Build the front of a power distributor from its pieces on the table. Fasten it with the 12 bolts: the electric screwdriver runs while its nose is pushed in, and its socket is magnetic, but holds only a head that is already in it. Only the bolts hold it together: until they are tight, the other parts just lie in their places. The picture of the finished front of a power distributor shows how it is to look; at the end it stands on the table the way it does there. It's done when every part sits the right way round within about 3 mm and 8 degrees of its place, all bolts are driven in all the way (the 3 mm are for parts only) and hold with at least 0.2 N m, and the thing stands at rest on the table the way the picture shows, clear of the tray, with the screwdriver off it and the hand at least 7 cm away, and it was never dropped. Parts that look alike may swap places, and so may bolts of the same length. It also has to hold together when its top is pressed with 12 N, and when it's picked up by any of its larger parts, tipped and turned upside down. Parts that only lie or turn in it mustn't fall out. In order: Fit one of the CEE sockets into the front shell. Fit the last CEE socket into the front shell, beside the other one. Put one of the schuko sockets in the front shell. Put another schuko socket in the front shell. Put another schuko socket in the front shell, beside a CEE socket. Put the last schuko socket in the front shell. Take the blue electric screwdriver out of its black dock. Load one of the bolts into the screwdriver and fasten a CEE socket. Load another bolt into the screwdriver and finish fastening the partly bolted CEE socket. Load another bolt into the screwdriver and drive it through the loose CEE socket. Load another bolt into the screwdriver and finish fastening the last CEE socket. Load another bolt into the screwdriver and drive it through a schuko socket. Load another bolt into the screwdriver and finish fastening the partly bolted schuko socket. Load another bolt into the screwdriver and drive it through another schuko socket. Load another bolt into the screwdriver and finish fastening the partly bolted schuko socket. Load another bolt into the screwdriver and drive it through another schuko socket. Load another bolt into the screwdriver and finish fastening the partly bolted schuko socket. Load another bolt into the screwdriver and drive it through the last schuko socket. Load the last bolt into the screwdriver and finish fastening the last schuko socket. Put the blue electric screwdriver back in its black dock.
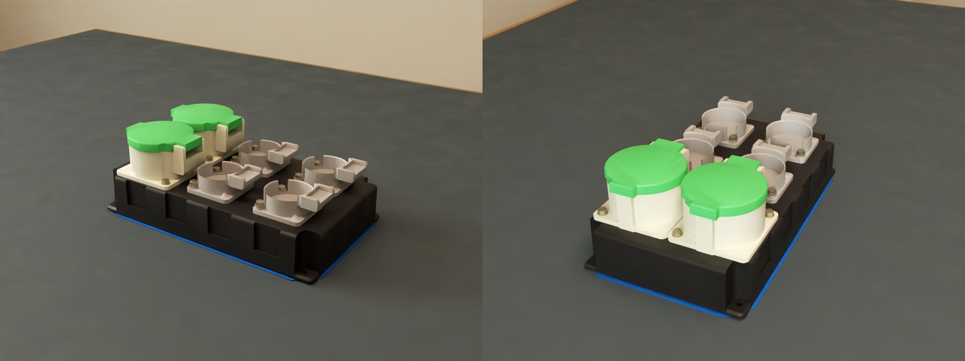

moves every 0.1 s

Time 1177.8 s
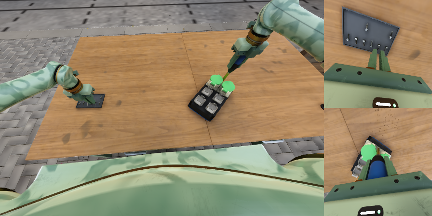C563 R588595352497600502599503510036e618542284 L401629319501600500600499508009e373553257

hold
hold
R500505499
hold
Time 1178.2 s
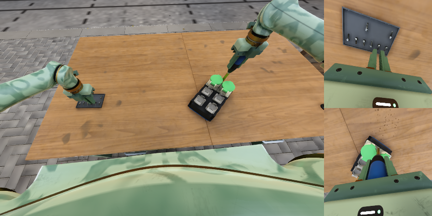C563 R588595352497600502599503510036e618543284 L401629319501600501600499508009e373553257

hold
hold
R501505499
hold
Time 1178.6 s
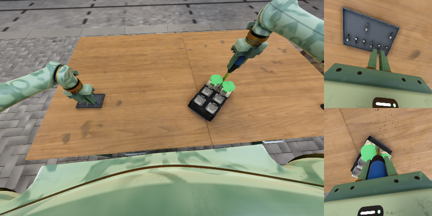C563 R588595352497600502599503510036e618543284 L401629319501600501600499508009e373553257

hold
R500505499
hold
hold
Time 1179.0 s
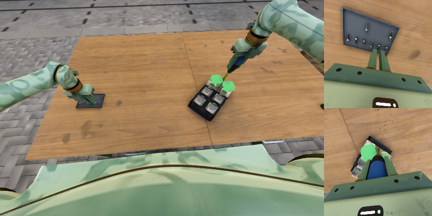C563 R588596352497600502599503510036e618543284 L401629319501600501600499508009e373553257

R501505499
hold
R500505499
hold
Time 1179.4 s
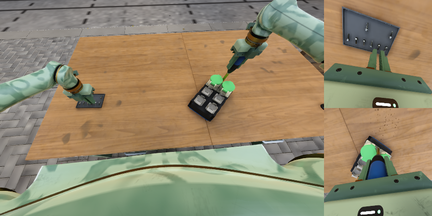C563 R588596352497600502599503510036e618543284 L401629319501600501600499508009e373553257

R500505499
R501505499
R501505499 L501502500500499500500
L501505500
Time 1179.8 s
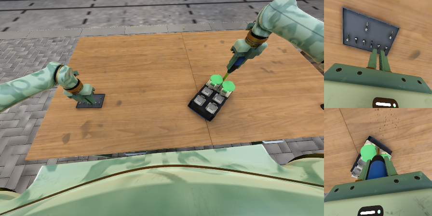C563 R588596352497600502599503510036e618543284 L401630319501600500600499509009e373553257

R500506499 L500510500500498500500
L499513500500498500500
L500513501500498500500
L501508501
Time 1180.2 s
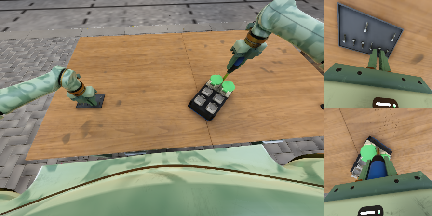C563 R588596352497600502599503511036e618543284 L401635320501600500599499511009e374556258

L501506501
L500505500
L500503500
L501501500
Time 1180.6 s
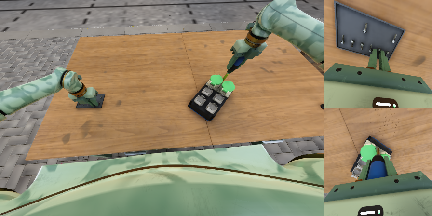C563 R588596352497600502599503510036e618543284 L401637320501600500599499511009e375557258

L501500500500500500491
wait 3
R501506499
hold
hold
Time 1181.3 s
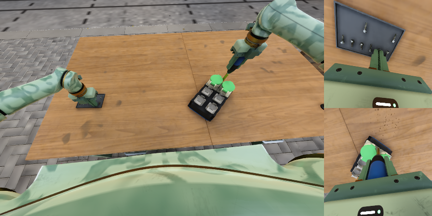C563 R588596352497600502599503510036e618543284 L401637320501600500599499511003e375557258

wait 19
R500501499 L500497500
R500494500 L501494500
R499480500 L504488501501502498500
R496464499 L507481501501504496500
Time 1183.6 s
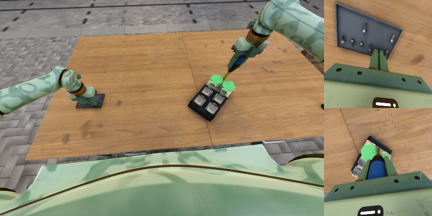C563 R588593351497600502599503510036e617542284 L401634319502600501599498510003e374556257

R486457495 L515478501502508492500
R473464492 L524480503504513488500
R462476491 L532486504506517485500
R456485491 L537490504507519483500
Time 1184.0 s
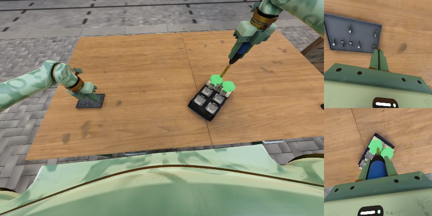C563 R578579349497600502599503510036e616535287 L410627321517598504598483493003e373554256

R451490490 L540492504509519482500
R447491490 L542493503511519481500e501507499
R446493489 L542493503513519481500
R449494489 L540493503514518482500
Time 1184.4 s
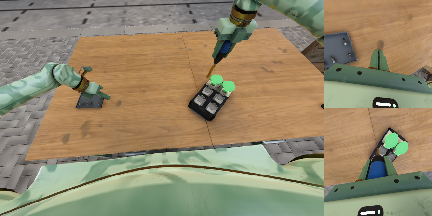C563 R557575345497600502599502510036e608532294 L427623323544589510585463462003e373556255

R450495489500500500500 L539492503515518482500
R450495490 L539492503515517482500
R447495490e467496519 L538491504516516482500
R445495490500500500500 L537491504517516482500
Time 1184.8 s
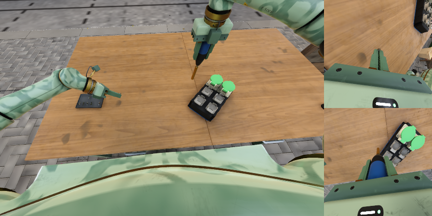C563 R536574341498600502600502510036e596530302 L443621325567573513561456434003e376563255

R445495489 L536490504518515482500
R445495489500500500500 L538489503519514482500
R446494489 L539489503520513482500
R448493490e457494511 L539491502520512483500
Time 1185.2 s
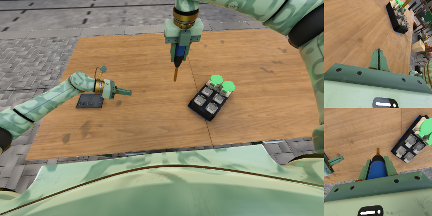C563 R513573336499600501600501510036e579526308 L459617327586549513534464413003e382572256

R449492489 L538492503520511483500
R449492488500500500500 L536491504521509483500
R452494489 L533490504520508484500
R456498491 L529491502519507485500
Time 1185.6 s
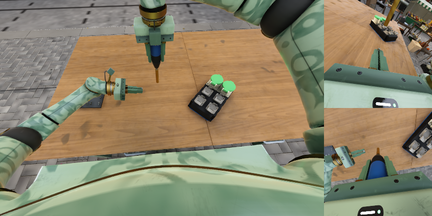C563 R494570332499600501600500510036e560522310 L473613329596527511516483403003e393583258

R469503494 L522493501514504489500
R484506497 L515494501509502493500
R495505499 L508497499505501497500
L503498499
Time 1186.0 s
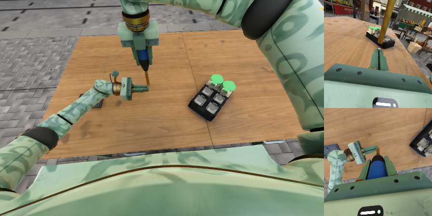C563 R483572330499600501600501510036e552523310 L482611330599511509509500400003e399587259

hold
hold
hold
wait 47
R500499499
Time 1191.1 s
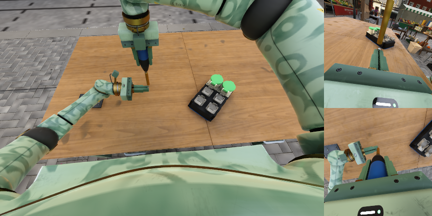C563 R483572330499600501600501510036e552523310 L481610330599511509509500400003e399587259

R499502497
R499505496
R499506496
R499506497e499508500
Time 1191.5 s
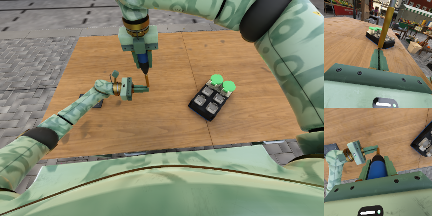C563 R482575329499600501600501510036e552524310 L481611330599511509509500400003e399587259

R499505498
R500504499
R500505500
R500506500
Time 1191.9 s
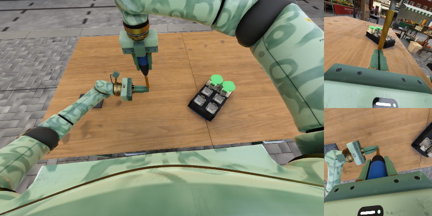C563 R482577329499600501600501510036e551527310 L481612330599511509509500400003e400587259

R500506500
R501505499
hold
R500503499
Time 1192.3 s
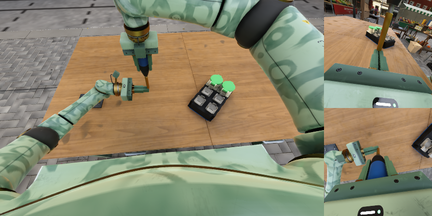C563 R482578329499600502600501510036e552528310 L481612330599511508508500400003e400587260

hold
hold
hold
hold
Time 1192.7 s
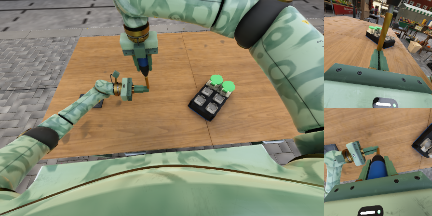C563 R482578329499600501600501510036e551528310 L481612330599511508508500400003e400587260

hold
hold
R500499499
R500496499
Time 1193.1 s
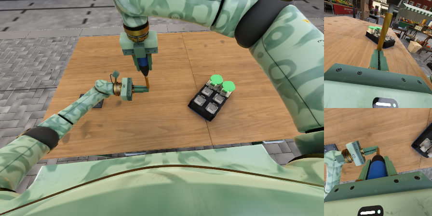C563 R482577329500600502600500510036e551528310 L481611330599511508508500400003e400587260

R499496498
R499499498 L500498499500500499500
hold
R500500499
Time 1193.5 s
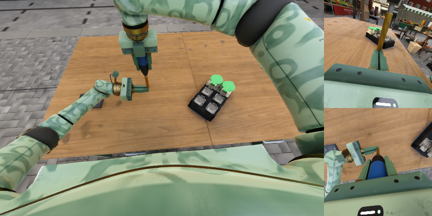C563 R482577329500600502600500510036e551527310 L481611330599511508508500400003e400587260

L501499500
hold
hold
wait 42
L501499500500500500514
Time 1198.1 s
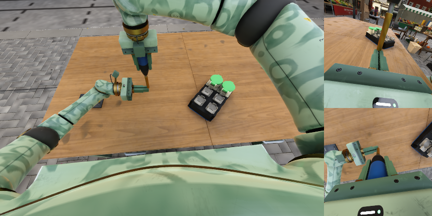C563 R482577329500600502600500510036e551527310 L481611330599511508508500400003e400587260

hold
hold
L500500499
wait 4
R501497500 L499499499
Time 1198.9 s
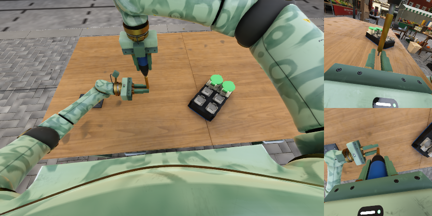C563 R482577329499600501600501510036e551528310 L481611330599511508508500400017e400587260

R503492500 L494499499
R508487500 L487500498499499501500
R520485499 L475501497495498505500
R533486499 L466502496489497509500
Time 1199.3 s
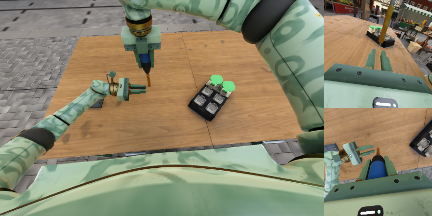C563 R486573329499600501600501510036e555525310 L476611329599514509510497401017e396586258

R545492500 L462505496483495514500
R552499500e548504497 L461509495478493518500
R556504500 L460511495476490521500
R556505500 L461512495477487522500
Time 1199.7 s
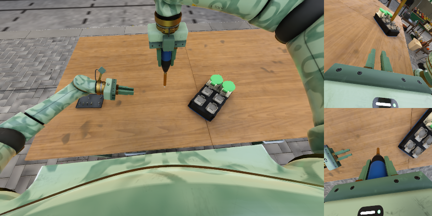C563 R506572330498600502600501510036e575525309 L459615327591540512524472407017e383575255

R556505499 L461511496478485522500
R556505498 L461510496478484522493
R555505499 L462510495479482522500
R554504500e542510478 L463510495480481522500
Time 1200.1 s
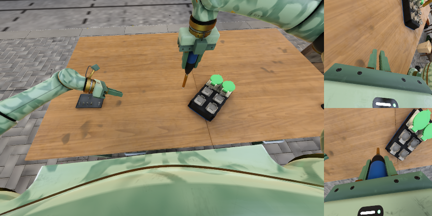C563 R529575329498600501600501510036e596528302 L442619325570570514555459428009e375563254

R554503500 L462508495481480522500
R555503500 L460507494482480522500
R555503500 L459507494483479523500
R555503500 L459507494485478523500
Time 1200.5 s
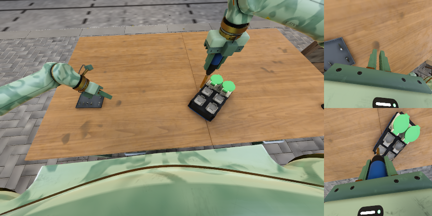C563 R552577330498600501600502510036e612531291 L426622323541591509585466459009e373555255

R555504500 L459506494487477523500
R552505501 L461507493490477523500
R543509501 L467511495492480520500
R532513501 L475514497495485515500
